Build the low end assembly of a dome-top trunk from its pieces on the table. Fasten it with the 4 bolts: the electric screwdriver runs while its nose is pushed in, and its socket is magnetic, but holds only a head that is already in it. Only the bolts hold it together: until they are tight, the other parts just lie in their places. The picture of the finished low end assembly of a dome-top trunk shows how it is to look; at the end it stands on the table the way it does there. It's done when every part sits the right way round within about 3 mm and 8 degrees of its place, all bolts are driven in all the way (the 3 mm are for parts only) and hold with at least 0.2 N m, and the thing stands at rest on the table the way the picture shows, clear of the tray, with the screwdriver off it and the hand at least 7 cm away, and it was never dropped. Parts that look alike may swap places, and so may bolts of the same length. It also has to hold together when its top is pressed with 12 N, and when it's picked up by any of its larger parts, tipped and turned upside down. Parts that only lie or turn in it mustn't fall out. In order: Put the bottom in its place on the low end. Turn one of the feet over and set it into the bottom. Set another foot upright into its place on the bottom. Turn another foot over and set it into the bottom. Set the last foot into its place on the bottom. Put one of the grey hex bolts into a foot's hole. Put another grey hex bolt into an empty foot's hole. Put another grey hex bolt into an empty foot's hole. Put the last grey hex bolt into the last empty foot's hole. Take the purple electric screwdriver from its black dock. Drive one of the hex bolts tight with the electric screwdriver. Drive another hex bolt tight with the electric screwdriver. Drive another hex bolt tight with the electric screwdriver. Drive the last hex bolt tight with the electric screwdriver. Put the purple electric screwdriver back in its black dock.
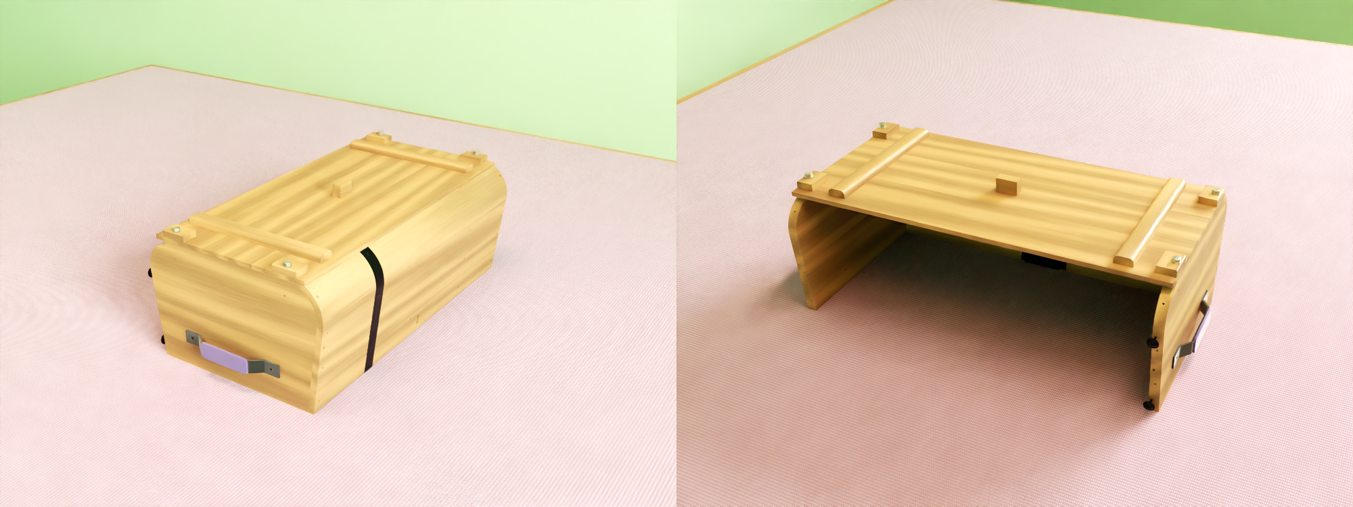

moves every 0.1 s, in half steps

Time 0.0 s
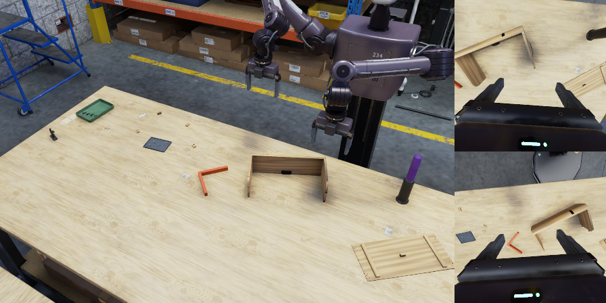C540 R526714587500600499587500450110e535637663 L581731521499600501586501450110e655655529

R504498501 L504498501
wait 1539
L504500501500500500492
L510506494500508500500
L522514481500520500477e513490499
L536526466499536502500e525478500
L546536452499552502461e530484495
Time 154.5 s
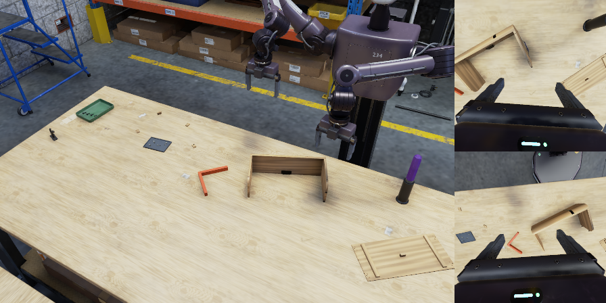C540 R526714588500600499587499450110e535637663 L585734517499600500577501437102e659652529

L554544444500560500500
L557546440500562500467
L555548440500562500500e526508486
L554550436500562500485
L552550435500562500500e522530479
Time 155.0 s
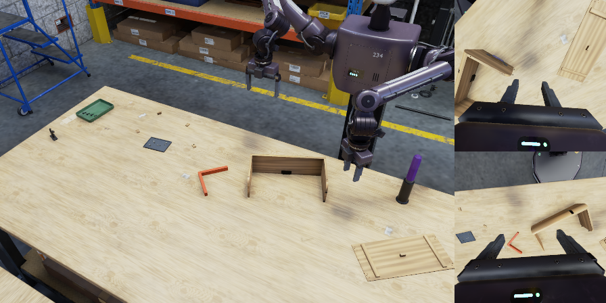C540 R526714587500600499587500450110e535637663 L599748500500600500529501404044e668653525

L554550437499562502500e526548472
L555548440499562502500e525546474
L557546440500562500500e524544477
L557546439498562499500e520546480
L556552436498564499500e514548485
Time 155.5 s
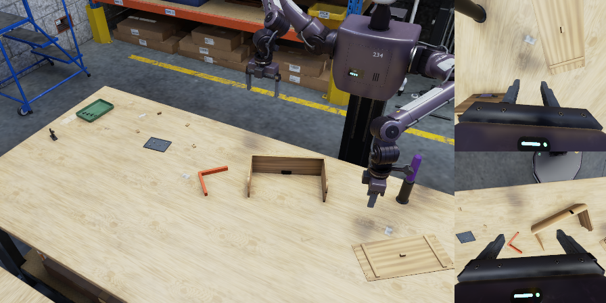C540 R526714587500600499587500450110e535637663 L614762482500600500470500405044e676665518

L554552437500564500500e508552486
L550550443500562500500e507554487
L552550445498562501500e503548490
L552550443498564501500e498548493
R501498502 L554548444500564500500e491552496
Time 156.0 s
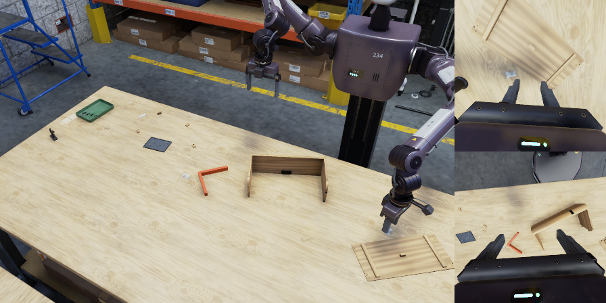C540 R526714587500600499587500450110e535637663 L628776465500600499421499439044e679678515

Re500498494 L552550450500562500500
L545548454498556499500e479554501
L538544458498550501500
L529542477500536500500e469556506
L513526489500518500500
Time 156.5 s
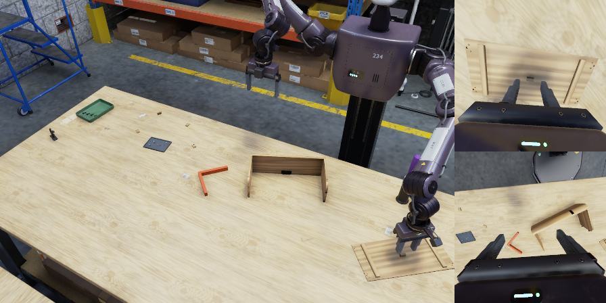C540 R526714587500600499587500450110e536638663 L639789452500600499401500483044e674692515

L506518502500506500500
hold
hold
L503498503498500499500
hold
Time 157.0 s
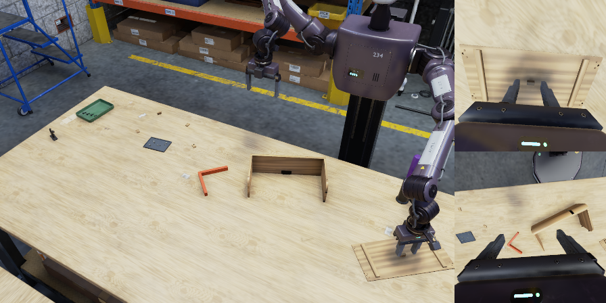C540 R526714587500600499587500450110e535637663 L640792452500600499401500486044e673694515

hold
hold
hold
hold
L503498505
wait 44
L500502506
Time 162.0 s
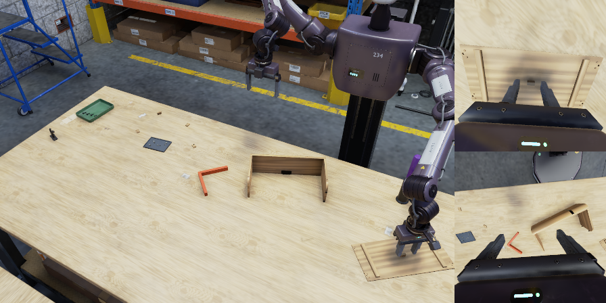C540 R526714587500600499587500450110e535637663 L640792452500600498401500486044e673694515

L499508510502500501500
L499514510
L500518508
L500516506
L503514505
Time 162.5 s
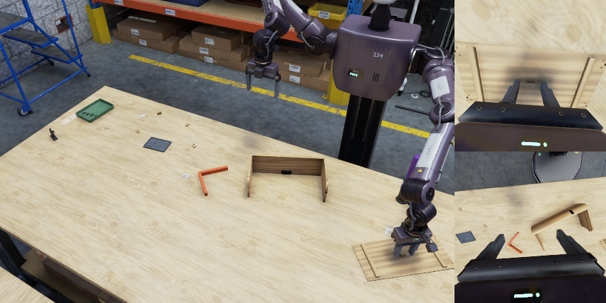C540 R526714587500600499587500450110e535637663 L639796453500600500401500486044e672696516

L503510505
hold
hold
L503498503500500500460
L503498503500500500460
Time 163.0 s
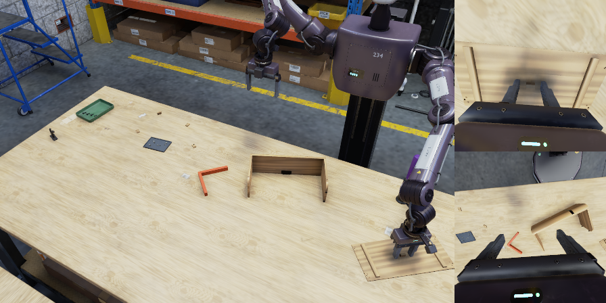C540 R526714587500600499587500450110e535637663 L639798454500600499401500486044e671698516

L503498505500500500460
hold
L503498503500500500460
hold
hold
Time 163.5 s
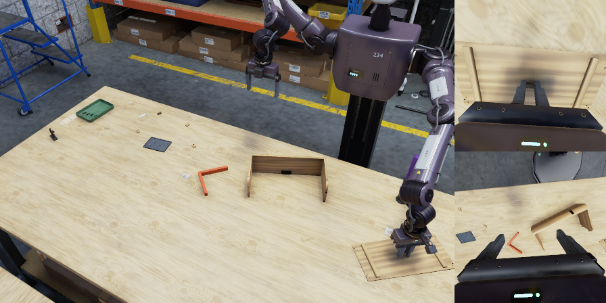C540 R526714587500600499587500450110e535637663 L639798453500600500401500487017e671698516

hold
hold
hold
hold
hold
hold
hold
hold
hold
L501498504
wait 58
R501498502
R499498504
R494496507498500499500
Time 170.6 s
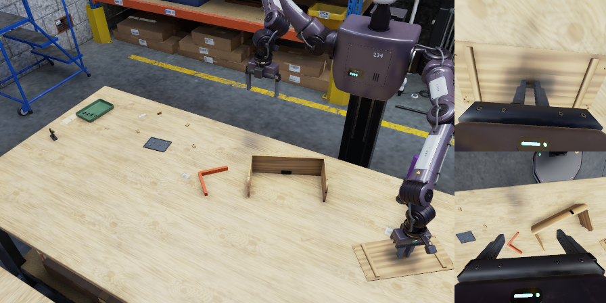C540 R526714588500600499587500451110e535637663 L639798453500600500401500487017e671698516

R489496510494500498500
R484496512493502496500e502508517
R481494516493502496500
R479492517493500496500e503508521
R477494519491500496500
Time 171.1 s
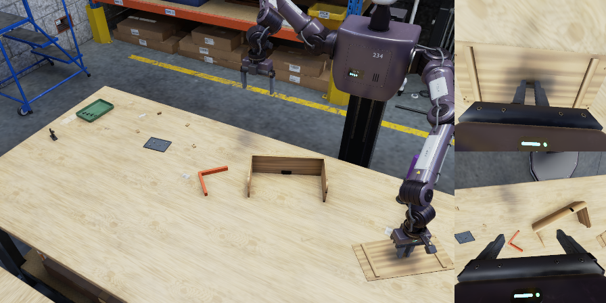C540 R521713591504600493586493450110e536640669 L639798453500600500401500487017e671698516

R476498523489500495500e500516531
R475500524487498495500
R476502523486498492500e499524535
R476506523484496492500
R478508521482494491500e497534534
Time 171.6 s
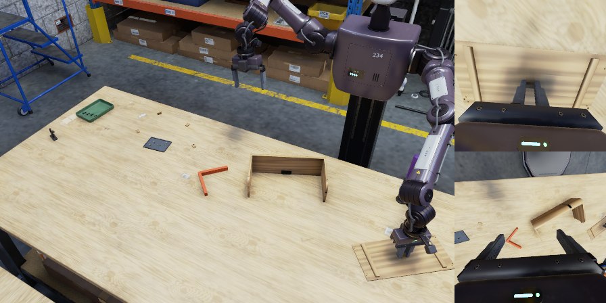C540 R514713596510598481586482453110e535648681 L639798454500600500401500487017e671698516

R481514518482494491500
R484518514480492491500
R489522510478488490500
R493524502477486492500e487552519
R499528496477484492500e482556512
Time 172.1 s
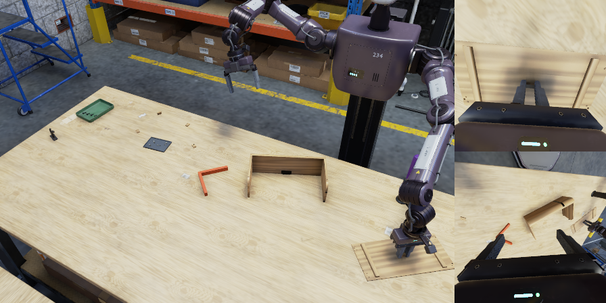C540 R509719599523590462588464468110e534661690 L639798454500600500401500487017e670698516

R505530487477480492500e482558506 L503498503
R509530480477478494500e480560499
R515530473476476496500e477560492
R519528466476474496500e475556485
R522528462478472498500e473552476
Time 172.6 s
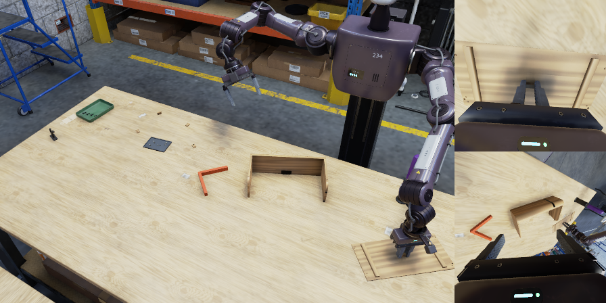C540 R511728592538578449589455497110e529676690 L639798454500600500401500487017e671698516

R526526457477472500500e472548472
R529520454479470503500
R531516452480470505500
R532518455480470505500
R531512454481470508500
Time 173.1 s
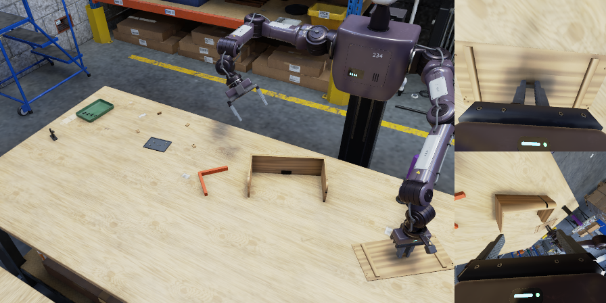C540 R518734579551568448586460532110e523685682 L639798454500600500401500487017e671698516

R530510456483470510500e475518452
R527506460484470512500e479506453
R524504465486472515500e481498456 Le493508502
R521502468488474515500
R518498470487472517500e485484455
